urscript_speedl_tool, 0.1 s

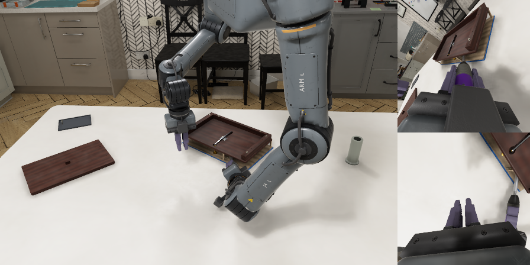R -89 678 976, 0 100 0, 97 0 26, 13. L 85 754 933, -2 33 94, 56 79 -26, 35. Base. Camera 812, -3 54 84, 100 5 0

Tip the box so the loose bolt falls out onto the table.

speedl(in_tool([0.000, 0.000, 0.000, 0.00, 0.00, 0.00]), a=5) # right
rq_move(221) # right
speedl(in_tool([0.003, -0.003, 0.018, 0.00, 0.00, 0.00]), a=5) # left
rq_move(187) # left
set_base([0.000, 0.000, 0.00])
